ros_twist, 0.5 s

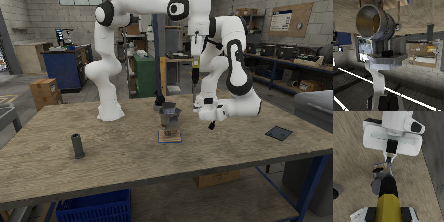R 500 80 1190, 0 0 -100, 90 -43 0, 30. L 507 91 958, -56 -81 -19, 82 -57 2, 3. Camera 1311 -238 1325, -89 20 -40, 22 98 -1

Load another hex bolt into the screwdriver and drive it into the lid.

right_twist: {linear: {x: -0.001, y: 0.004, z: -0.008}, angular: {x: -0.01, y: 0.00, z: 0.01}}
right_gripper: {position: 0.000}
left_twist: {linear: {x: 0.000, y: 0.000, z: 0.001}, angular: {x: 0.00, y: 0.00, z: 0.00}}
left_gripper: {position: 0.002}
